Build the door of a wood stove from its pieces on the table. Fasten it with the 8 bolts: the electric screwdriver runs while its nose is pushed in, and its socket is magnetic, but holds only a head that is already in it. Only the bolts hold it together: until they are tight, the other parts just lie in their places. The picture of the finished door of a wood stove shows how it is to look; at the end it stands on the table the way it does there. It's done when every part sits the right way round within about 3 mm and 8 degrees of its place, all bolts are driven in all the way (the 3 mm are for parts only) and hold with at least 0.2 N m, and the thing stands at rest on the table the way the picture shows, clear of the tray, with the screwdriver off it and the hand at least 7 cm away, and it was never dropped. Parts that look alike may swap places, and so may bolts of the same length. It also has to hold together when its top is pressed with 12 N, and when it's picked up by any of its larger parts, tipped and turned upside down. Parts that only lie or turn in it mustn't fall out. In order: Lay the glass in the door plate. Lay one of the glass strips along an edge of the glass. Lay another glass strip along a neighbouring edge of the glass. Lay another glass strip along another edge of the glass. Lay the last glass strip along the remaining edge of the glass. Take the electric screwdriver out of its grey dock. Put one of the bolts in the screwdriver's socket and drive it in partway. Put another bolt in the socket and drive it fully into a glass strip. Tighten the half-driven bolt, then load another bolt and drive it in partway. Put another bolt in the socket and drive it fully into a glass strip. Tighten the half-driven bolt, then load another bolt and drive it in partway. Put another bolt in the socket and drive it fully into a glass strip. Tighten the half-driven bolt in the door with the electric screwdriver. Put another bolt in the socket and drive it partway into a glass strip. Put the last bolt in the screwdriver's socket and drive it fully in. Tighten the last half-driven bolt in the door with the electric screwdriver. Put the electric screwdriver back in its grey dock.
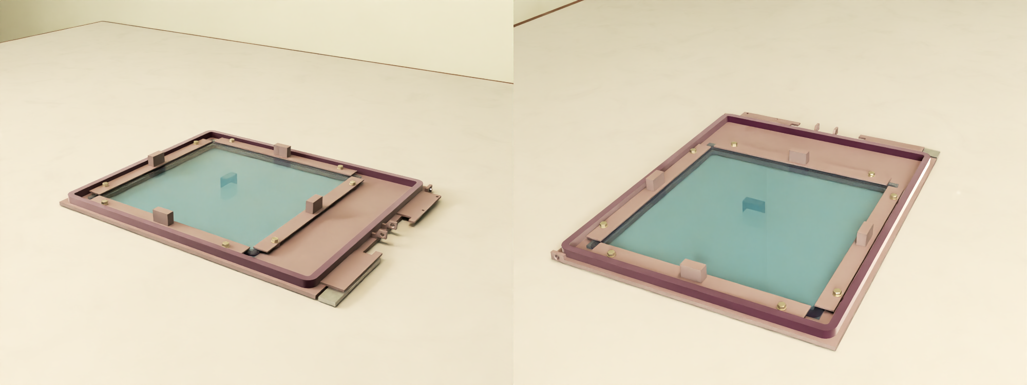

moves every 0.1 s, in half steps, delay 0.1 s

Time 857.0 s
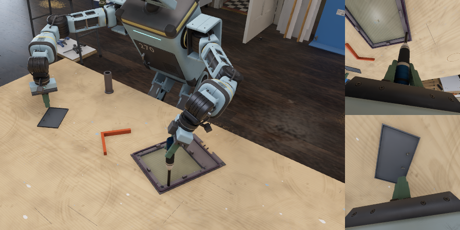C536 R364738581500600500409500458000e367670657 L503703469456590497506500400030e561671538

hold
hold
hold
hold
L499510498
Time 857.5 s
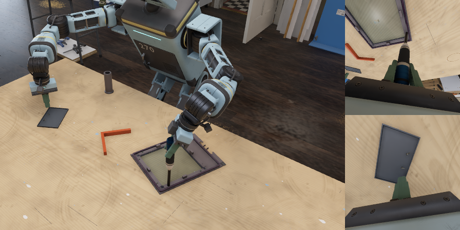C536 R364738581500600500409500458000e367670657 L503703469456590497506500400030e561671538

L499504498
L500498500
L500492500
L500488500
R500500500 L500484500
